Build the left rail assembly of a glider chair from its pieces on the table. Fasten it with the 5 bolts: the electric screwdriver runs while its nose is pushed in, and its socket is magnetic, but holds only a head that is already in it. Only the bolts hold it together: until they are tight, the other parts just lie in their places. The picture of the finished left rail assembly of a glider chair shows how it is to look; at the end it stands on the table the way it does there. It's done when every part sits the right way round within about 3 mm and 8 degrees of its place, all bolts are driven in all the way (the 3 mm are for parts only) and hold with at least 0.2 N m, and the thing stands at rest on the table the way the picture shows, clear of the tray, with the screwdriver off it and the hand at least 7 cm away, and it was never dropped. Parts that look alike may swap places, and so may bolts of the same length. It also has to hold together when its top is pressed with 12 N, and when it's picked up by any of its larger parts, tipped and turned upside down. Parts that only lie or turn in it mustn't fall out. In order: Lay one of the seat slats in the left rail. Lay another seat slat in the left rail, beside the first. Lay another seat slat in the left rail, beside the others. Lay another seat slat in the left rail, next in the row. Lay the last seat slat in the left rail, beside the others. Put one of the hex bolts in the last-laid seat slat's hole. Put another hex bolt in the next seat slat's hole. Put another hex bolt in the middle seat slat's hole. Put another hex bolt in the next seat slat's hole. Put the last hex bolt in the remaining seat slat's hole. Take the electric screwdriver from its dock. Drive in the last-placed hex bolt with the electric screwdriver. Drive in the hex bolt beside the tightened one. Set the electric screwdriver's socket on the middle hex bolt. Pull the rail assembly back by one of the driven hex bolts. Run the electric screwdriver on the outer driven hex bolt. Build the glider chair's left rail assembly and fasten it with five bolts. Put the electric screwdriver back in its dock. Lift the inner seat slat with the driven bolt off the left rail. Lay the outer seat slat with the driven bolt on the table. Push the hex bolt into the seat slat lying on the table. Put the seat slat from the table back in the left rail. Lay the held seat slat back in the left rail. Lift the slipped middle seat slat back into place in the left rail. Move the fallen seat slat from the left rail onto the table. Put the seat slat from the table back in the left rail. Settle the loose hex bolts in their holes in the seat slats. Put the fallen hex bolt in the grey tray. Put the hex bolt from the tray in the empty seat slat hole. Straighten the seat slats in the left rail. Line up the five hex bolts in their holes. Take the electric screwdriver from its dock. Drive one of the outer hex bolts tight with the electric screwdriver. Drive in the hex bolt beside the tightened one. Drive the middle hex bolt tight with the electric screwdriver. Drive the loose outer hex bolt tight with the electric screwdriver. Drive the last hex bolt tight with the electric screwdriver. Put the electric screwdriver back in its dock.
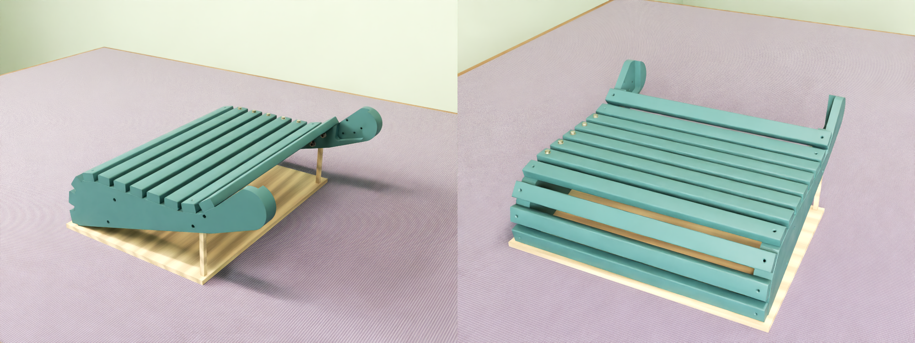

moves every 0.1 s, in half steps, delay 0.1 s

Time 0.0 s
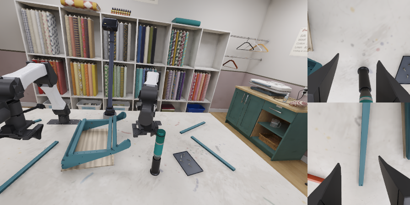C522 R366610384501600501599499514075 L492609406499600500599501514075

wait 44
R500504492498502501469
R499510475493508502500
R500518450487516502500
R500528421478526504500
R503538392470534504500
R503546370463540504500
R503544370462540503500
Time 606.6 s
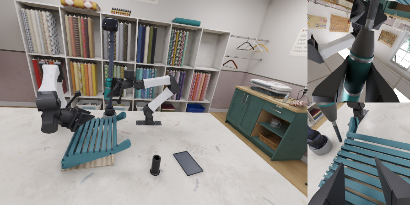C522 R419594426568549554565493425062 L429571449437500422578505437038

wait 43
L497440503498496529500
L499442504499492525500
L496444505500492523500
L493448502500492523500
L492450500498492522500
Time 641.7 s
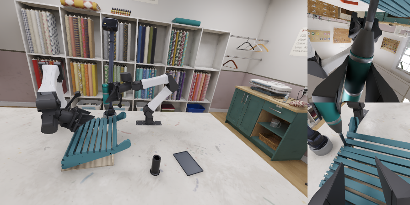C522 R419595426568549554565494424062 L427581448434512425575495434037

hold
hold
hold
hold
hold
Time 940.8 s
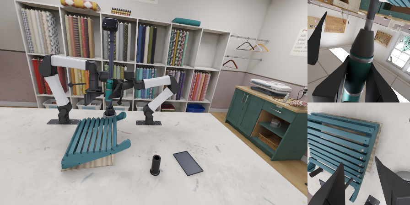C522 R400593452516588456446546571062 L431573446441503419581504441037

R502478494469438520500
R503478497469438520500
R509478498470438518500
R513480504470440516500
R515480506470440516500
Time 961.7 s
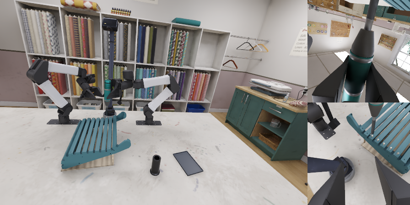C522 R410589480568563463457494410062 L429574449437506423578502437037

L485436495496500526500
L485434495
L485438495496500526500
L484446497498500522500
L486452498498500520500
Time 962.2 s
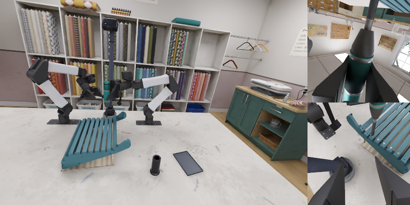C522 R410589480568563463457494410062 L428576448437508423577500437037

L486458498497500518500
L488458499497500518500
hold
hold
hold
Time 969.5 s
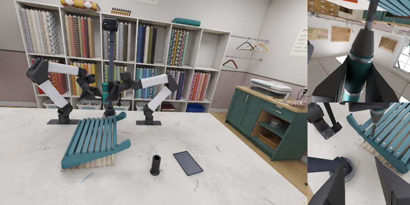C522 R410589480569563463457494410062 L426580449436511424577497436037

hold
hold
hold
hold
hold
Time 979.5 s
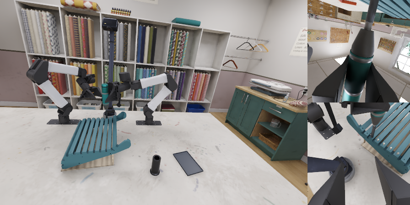C522 R410589480569563463457494410062 L426581449437513423577497436037

L516544503500500477500
L511510499498500491500
L505476497496500505500
L502440494494498519500
L499416496492498529500
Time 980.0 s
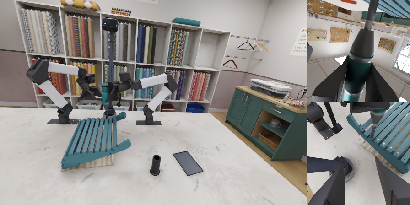C522 R410589480569563463457494410062 L426580449437512423577498437037

L497396497491498537500
L497384497490498541500
L497382497
L497390497491498539500
L494408498492498535500
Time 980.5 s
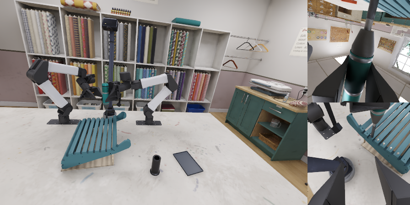C522 R410589480569563463457494410062 L427579448437511423577498437037

L494420498493500531500
hold
L494422498
hold
hold
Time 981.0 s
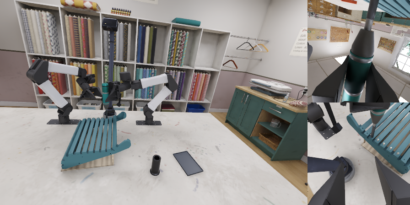C522 R410589480569563463457494410062 L426579449437511423577498437037

hold
hold
hold
hold
hold
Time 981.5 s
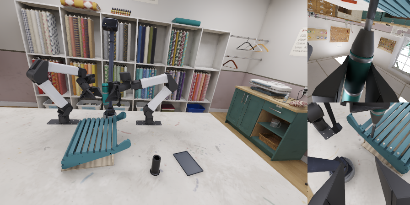C522 R410589480569563463457494410062 L426579449437511423577498437037

hold
hold
hold
hold
hold
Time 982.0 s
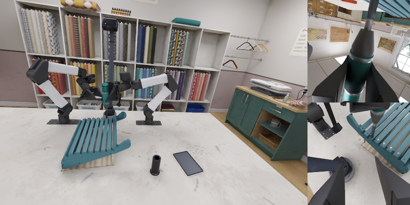C522 R410589480569563463457494410062 L426579449437511423577498437037

hold
hold
hold
hold
hold
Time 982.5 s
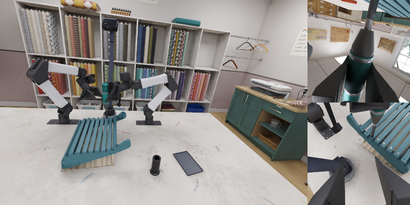C522 R410589480569563463457494410062 L426579449437511423577498437037

hold
hold
hold
hold
hold
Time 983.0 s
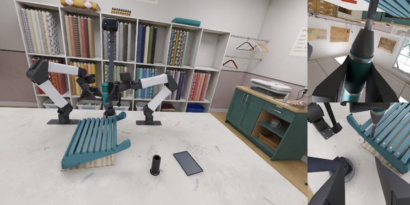C522 R410589480569563463457494410062 L426579449437511423577498437037

hold
hold
hold
hold
hold
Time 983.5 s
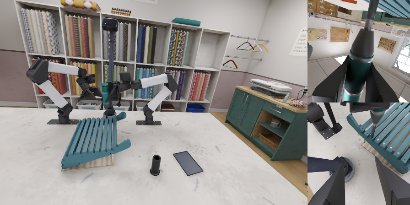C522 R410589480569563463457494410062 L426579449437511423577498437037

hold
hold
hold
hold
hold
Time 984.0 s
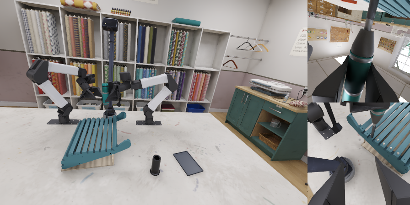C522 R410589480569563463457494410062 L426579449437511423577498437037

hold
hold
hold
L494416498495498532500
L495406496494498534500
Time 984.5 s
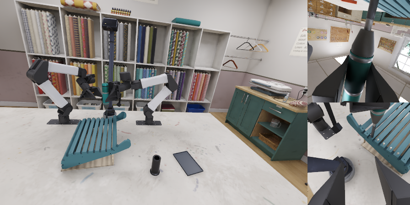C522 R410589480569563463457494410062 L426579449437511423577498437037

L497392497495498538500
L497378497494498542500
L497366497493498546500
L499354498492498548500
L499348496
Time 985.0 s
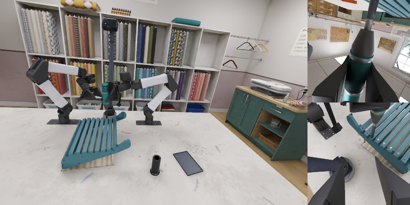C522 R410589480569563463457494410062 L426579448437511423577498437037

L501354496493498544500
L499378496494498536500
L495408496495500524500
L487436496494502519500
L476456495492502521500
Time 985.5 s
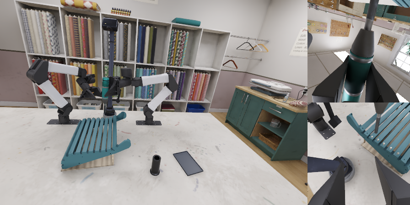C522 R410589480569563463457494410062 L426570448437506423578503437037

L468460495490504526500
L466456494489504530500
L471450493490504535500
L479442494
hold
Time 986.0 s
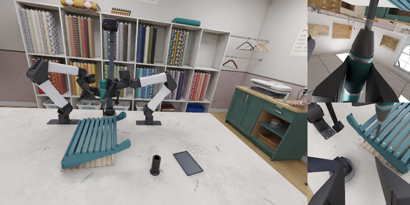C522 R410589480569563463457493410062 L423575448435507424576500435037

hold
hold
hold
hold
L493438496
hold
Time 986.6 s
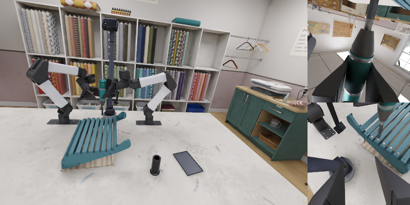C522 R410589480569563463457493410062 L422574448435504424576502435037

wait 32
L493434496
L491430495492498527500
L490430497493498525500
L488434497
L487434496493498523500
L487436494
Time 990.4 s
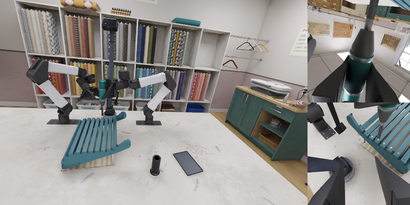C522 R410589480569563463457493410062 L422575448435505424576500435037

L487440494495498524500
L487446494496498522500
L487450494496498520500
L487456494497498518500
L489456495
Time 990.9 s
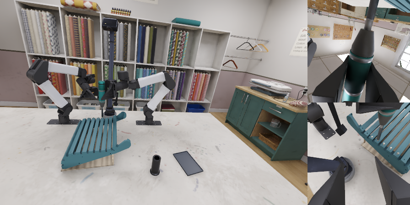C522 R410589480569563463457493410062 L421577448435507424576498435037

hold
hold
hold
hold
hold
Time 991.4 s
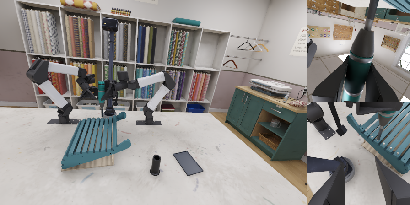C522 R410589480569562463457493410062 L420577448435508424576498435037

hold
hold
hold
hold
hold
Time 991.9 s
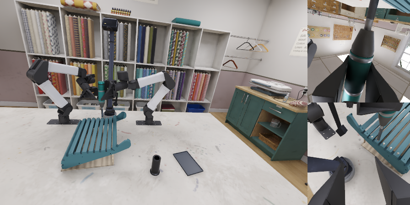C522 R410589480569562463457493410062 L420577448435508424576498435037

hold
hold
hold
hold
hold
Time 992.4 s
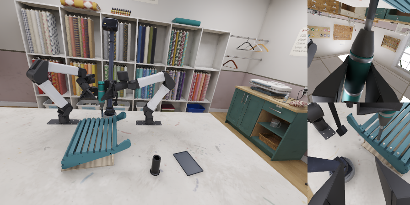C522 R410589480569562463457493410062 L420577448435508424576498435037

hold
hold
hold
hold
hold
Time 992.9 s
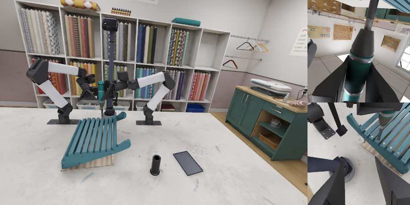C522 R410589480569562463457493410062 L420577448435508424576498435037

hold
hold
hold
hold
hold
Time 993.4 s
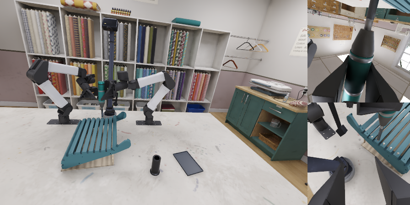C522 R410589480569562463457493410062 L420577448435508424576498435037

hold
hold
hold
hold
hold
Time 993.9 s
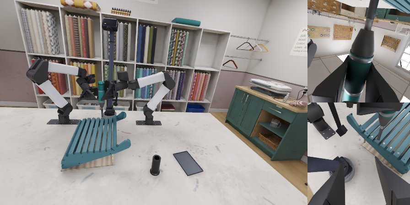C522 R410589480569562463457493410062 L420577448435508424576498435037

hold
hold
hold
hold
hold
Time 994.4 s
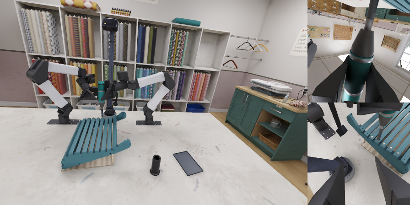C522 R410589480569562463457493410062 L420577448435508424576498435037

hold
hold
L493446496498500522500
L495432496496498528500
L499418498495498532500
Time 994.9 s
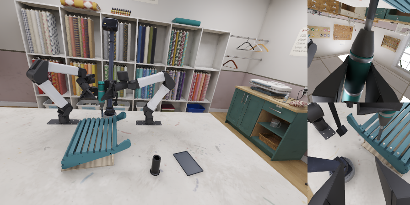C522 R410589480569562463457493410062 L420577448435508424576498435037

L501408498496498536500
L502402501495498538500
L504402501
L504402501
hold
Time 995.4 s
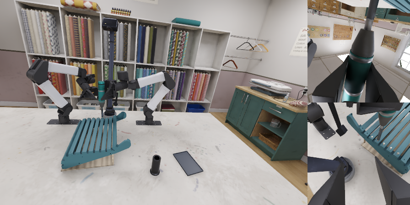C522 R410589480569562463457493410062 L421576448435507424576498435037

L502410501
L496420499495496532500
L492426498
L492428498495496530500
L490432497496498528500
L488440499496498526500
L488448499498498522500
